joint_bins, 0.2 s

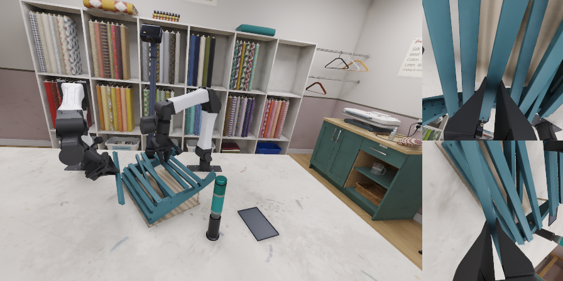R joints 20 13 97 65 52 9, 310 -90 131, -13 61 -78, -18 76 62, 10. L joints 62 -4 110 74 80 -90, 192 84 110, -15 -8 -99, 47 -88 0, 18. Camera 990 135 556, -91 18 -37, 15 98 11

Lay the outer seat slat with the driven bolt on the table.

128 128 128 128 128 128 0 125 128 128 128 127 131 27
